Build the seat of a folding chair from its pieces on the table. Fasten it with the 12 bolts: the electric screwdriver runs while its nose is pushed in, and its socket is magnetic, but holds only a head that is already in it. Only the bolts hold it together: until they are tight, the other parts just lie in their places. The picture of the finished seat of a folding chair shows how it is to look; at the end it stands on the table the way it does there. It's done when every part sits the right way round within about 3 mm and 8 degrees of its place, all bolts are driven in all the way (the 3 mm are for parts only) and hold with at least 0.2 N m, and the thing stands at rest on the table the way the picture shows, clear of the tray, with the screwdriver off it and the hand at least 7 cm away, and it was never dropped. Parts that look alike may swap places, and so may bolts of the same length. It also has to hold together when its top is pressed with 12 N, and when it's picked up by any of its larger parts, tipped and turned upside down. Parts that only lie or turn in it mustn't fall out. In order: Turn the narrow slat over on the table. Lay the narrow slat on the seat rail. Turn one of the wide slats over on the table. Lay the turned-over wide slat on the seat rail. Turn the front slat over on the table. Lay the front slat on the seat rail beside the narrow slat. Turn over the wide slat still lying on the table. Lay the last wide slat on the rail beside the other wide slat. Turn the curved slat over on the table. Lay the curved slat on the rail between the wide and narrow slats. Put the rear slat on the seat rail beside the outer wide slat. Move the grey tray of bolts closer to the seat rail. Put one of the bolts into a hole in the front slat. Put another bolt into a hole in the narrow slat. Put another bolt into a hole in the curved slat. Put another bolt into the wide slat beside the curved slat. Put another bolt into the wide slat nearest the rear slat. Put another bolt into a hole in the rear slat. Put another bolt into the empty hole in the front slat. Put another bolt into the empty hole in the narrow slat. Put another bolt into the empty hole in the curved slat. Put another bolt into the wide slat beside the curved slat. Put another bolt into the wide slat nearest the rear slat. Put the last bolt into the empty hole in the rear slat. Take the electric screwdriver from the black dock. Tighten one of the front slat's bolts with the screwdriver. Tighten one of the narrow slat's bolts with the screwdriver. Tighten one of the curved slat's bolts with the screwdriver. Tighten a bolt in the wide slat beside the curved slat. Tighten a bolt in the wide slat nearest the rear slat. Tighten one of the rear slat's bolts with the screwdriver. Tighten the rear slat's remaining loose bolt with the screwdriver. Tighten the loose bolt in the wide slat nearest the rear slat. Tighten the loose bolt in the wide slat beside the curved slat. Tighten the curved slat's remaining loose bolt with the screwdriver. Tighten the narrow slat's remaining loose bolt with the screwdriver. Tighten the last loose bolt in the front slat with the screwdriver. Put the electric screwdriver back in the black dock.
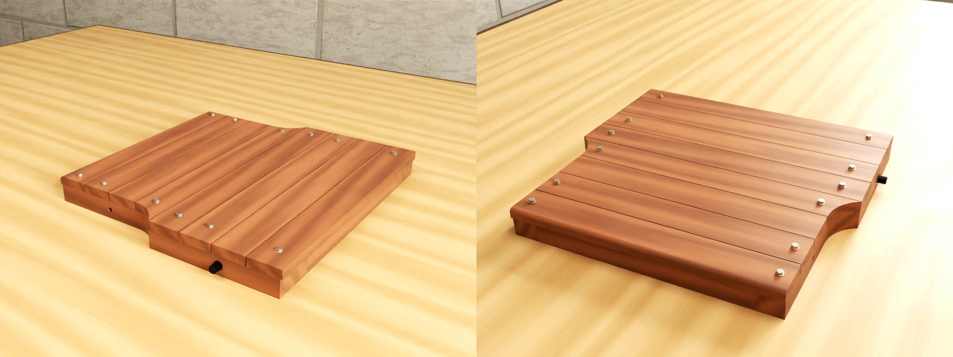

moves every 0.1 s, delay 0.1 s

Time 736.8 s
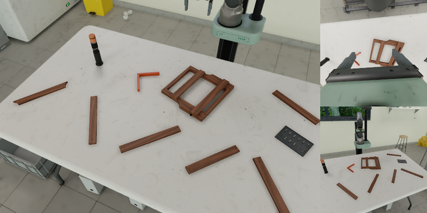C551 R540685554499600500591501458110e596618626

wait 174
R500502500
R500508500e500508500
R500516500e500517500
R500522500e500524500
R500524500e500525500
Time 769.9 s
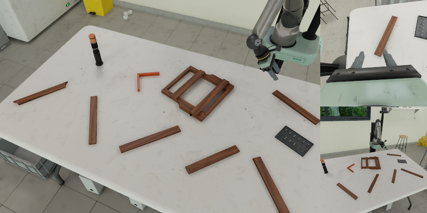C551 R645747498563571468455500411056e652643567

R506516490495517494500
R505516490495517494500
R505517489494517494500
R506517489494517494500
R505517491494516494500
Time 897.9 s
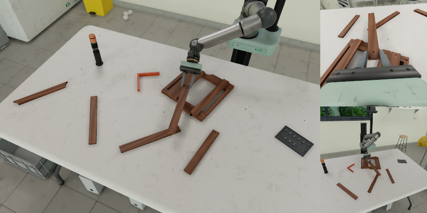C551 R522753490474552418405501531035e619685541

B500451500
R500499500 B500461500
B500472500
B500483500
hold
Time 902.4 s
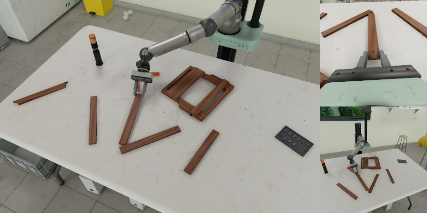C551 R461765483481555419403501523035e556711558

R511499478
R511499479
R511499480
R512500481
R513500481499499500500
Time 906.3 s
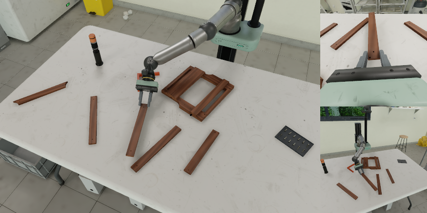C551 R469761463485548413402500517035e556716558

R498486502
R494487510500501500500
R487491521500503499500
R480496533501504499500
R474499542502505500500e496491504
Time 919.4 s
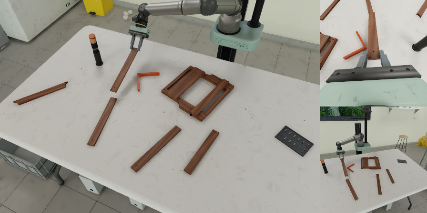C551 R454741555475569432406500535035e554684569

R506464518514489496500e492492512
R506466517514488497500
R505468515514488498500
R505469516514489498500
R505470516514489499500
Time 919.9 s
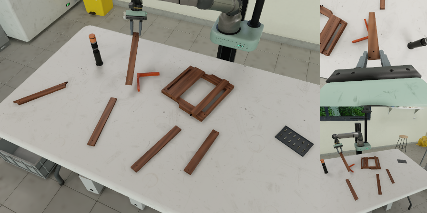C551 R457722564494587451401500513035e550679577

R504472517514489499500e493486520
R504473517514489500500e494482523
R504473518514488501500e495485521
R503475517514488502500
R502477517514489502500e495492513
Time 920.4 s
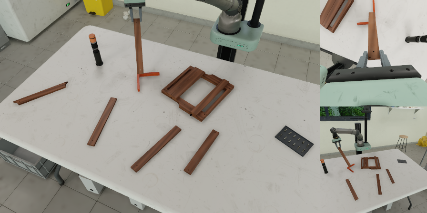C551 R459706574502597477400500491035e546672587

R502481516514489502500
R503483517514488503500
R502487516514488504500
R502489516514489505500
R501492517513489505500
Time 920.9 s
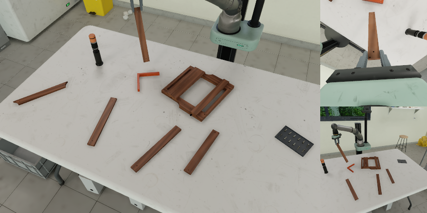C551 R460695583499600505405500469035e545670590

R501494516513488506500
R501497516514488507500
R502499515514489507500
R502501515513489508500
R501503516512488508500
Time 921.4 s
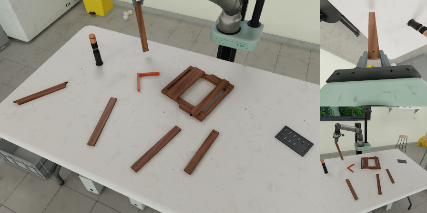C551 R460692592483594528414500449035e556668580

R500505515512488509500
R499509515512489509500
R500511514511489510500
R502513511510489510500e531507480
R506515508509490509500
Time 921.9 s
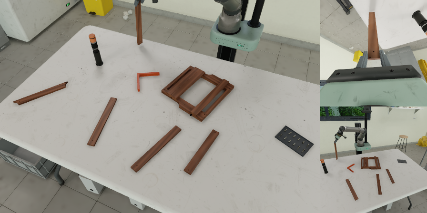C551 R460696601460582542428500431035e573668569

R514513497507493506500
R523509485
R527508476499500499500
R529509475497500498500
R530510475497500497500
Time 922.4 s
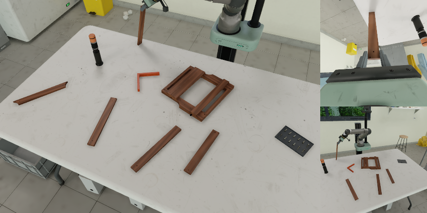C551 R469702597448574544436501423035e590670562

R529511474497500496500
R528511476497501495500e521504494
R528512477496501496500
R528515477497500496500
R528517477497500496500
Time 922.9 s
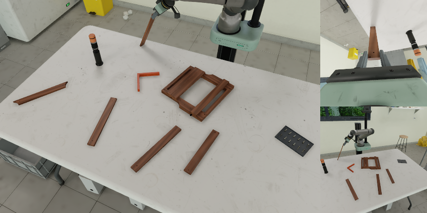C551 R485707584453578540435500424035e604672558

R527519477497500496500
R525519478497500496500
R525521478497500496500e518508497
R524523479497500496500
R523525480497500496500
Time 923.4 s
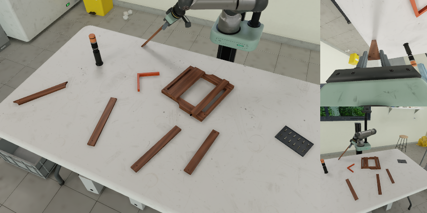C551 R500718572458583536436500424035e616675557

R521526483497500496500
R519529484497500496500
R517531485497500496500
R516533487497500496500e510511496
R515535489497500497500
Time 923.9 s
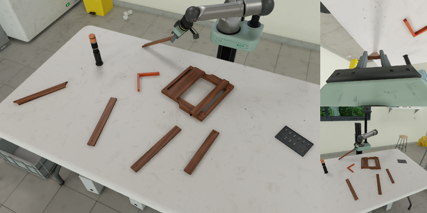C551 R511733562463587532436501423035e623679556

R513536489497500497500
R511535489497500496500
R508532492497500497500
R506526495498500498500
R504521496498500497500
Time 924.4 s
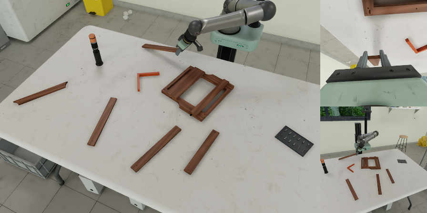C551 R518752557467590528436501423035e626685554

R503519497498500497500
R502518498498500498500
R503518498498500498500e499507496
R503519498
R502519499499500499500
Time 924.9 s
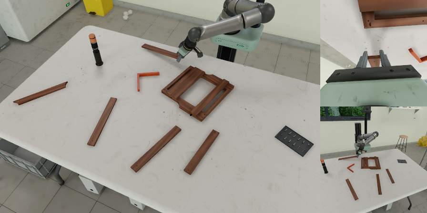C551 R520763555471592526436501423035e625688552

R501517500
R501515500
R500510500
hold
R500501501
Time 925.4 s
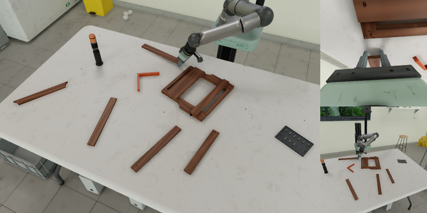C551 R520771555471592525436501423035e624691550

hold
hold
hold
hold
R500500500500500500519
hold
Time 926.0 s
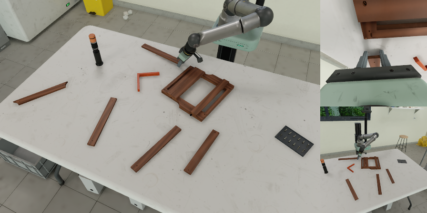C551 R520772555471592525436501423036e624691550

hold
hold
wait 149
R500495499
R500488499
R499485500500497500500
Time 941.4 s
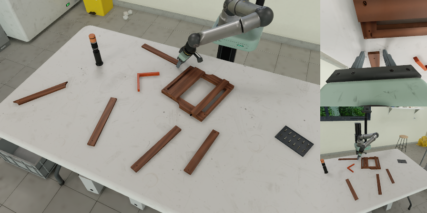C551 R520771555471592525436501423054e624690551

R496488502500492499505
R493493504499488498500
R492497505499484498497
R491499505499482498500
R492499505499481498500e487478510
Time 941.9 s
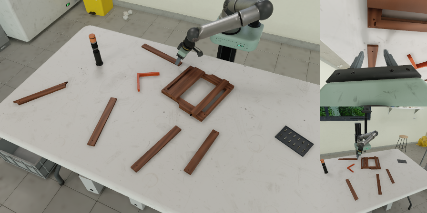C551 R518766556470593520447501415059e622682554

R492499506499481498500
R492499506499481498500
R492499506499481498500
R492499505500481498500
R492499505500482498500
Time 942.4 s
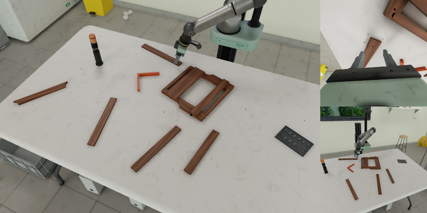C551 R513765559469595506485501401056e612668561

R492499506500482498500e479482516
R492498507500481498500
R492498506500481498500
R492498506500482497500
R493499506501482497500e480490513
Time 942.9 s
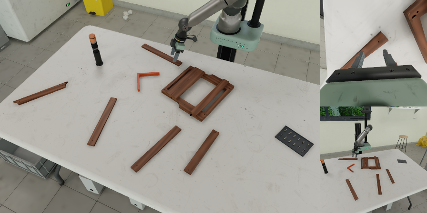C551 R509765562473596495521501402056e600658570

R493499506501481498500
R493499507501481498500
R492498508501481498500
R492498507501481498500
R493499507501482498500e484498508
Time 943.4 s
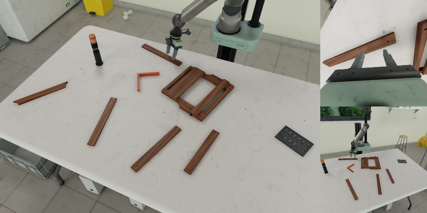C551 R505764565480597489554502416056e589653578

R493499507501482498500
R493499506502481498500
R492499508502481499500
R492500507502482499500
R492499507502482498500
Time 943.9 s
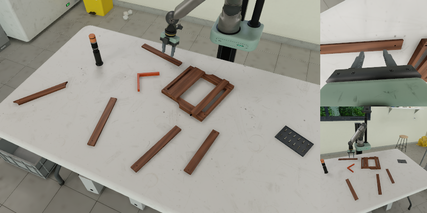C551 R501764569488598486580501440056e580652583

R492499506502481499500
R493499507502481499500
R493498507502482499500e490503503
R492499508502482499500
R492499508502481500500
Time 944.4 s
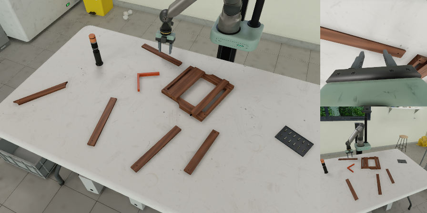C551 R497763572495599487595501469056e573653586

R492499509502481500500
R492498508502482500500
R492499507502482500500
R491499507503481500500
R492499507503481500500e492504500
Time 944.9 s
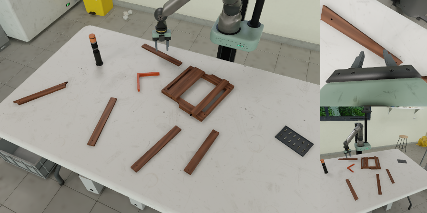C551 R493762577500599490600501508056e567654588

R492498508502482501500
R491498508502482501500
R491499508502482501500
R492499508502481501500
R491498509502481501500
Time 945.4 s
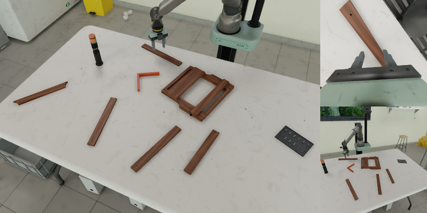C551 R488762581502600495592500539056e563655590

R491499507502481501500
R491500507502482502500
R491499508502482502500e495502503
R493503507501486501500
R496509504501491500500
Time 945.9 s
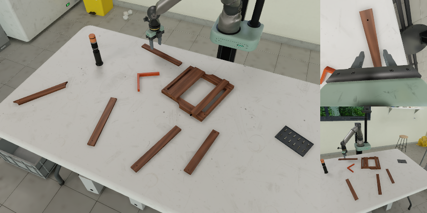C551 R484761585501600499572501569056e560655593

R498509502500496500500
hold
R500500500500500501500
hold
hold
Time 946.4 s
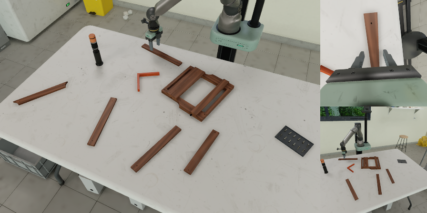C551 R482764587500600499563500577056e558656593

hold
hold
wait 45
R498506502
R495515505500501500500
R495518505
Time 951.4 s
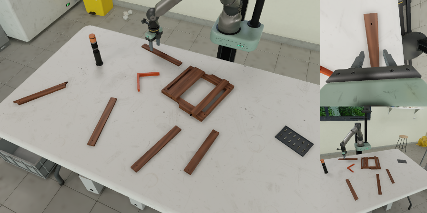C551 R482766587500600500563500577056e557657593

R497517503
R499511500
hold
hold
R500500501500500500466
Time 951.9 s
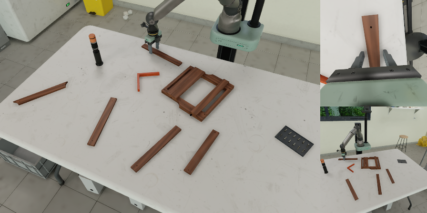C551 R480772588500600500564500577056e553660592

hold
R500500500
hold
hold
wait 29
R500495500
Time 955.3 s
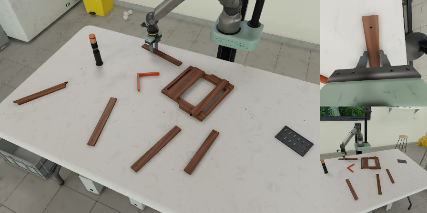C551 R480772588500600500564500577035e553660592

R500486500e506495499
R503481496500502500500
R508482490500505500500
R516483482500509500500
R526484473500514499500
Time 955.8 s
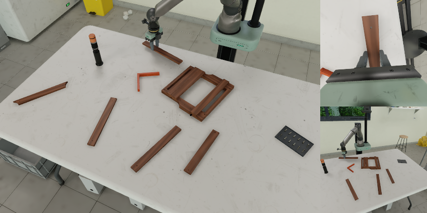C551 R483764585499600500568501573035e558657592

R531484467500517499500
R533485464500518500500
R533487464500518500500e532493487
R533490464500518499500
R533492464500518499500
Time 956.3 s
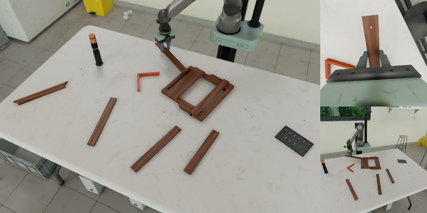C551 R500756567499600500588501547035e574651587

R533492465500518500500
R532493465500518500500e528499489
R532496464500518500500
R532499464500518499500
R531499465499518499500
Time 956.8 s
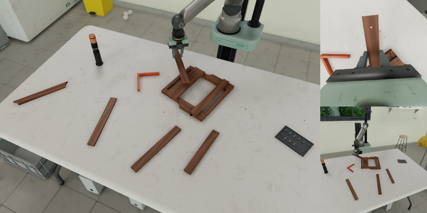C551 R518753547499600500599501514035e589651581

R531500464499518500500e524506487
R532501464500518500500
R532502464500518500500
R531502465500519500500
R532503464499518500500e523513486
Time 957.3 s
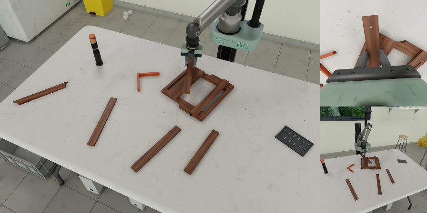C551 R535753528499600500598501479035e602654574

R532505464499518500500
R531507465500518500500
R530509465500518500500
R530511466500517500500
R529511468500516500500e519521486
